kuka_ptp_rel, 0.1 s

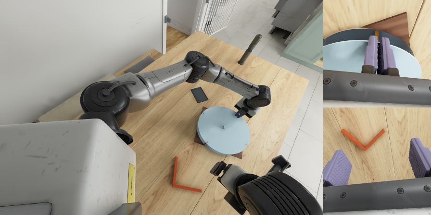R joints 84 14 -78 123 81 -98 67, 364 39 274, 14 11 -98, 64 -77 0, 94. L joints 72 41 -88 66 81 -75 61, 628 345 62, 1 -1 -100, 57 -82 2, 5. Torso joints 553. Base. Camera 166 67 685, 4 50 -87, 100 -8 0

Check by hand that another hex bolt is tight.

R: PTP_REL {A1 0.00, A2 -0.04, A3 -0.01, A4 -0.13, A5 -0.07, A6 0.04, A7 -0.09}
L: PTP_REL {A1 0.33, A2 -0.02, A3 0.19, A4 -0.13, A5 0.06, A6 -0.43, A7 -0.17}
L: GRIP(0.1)
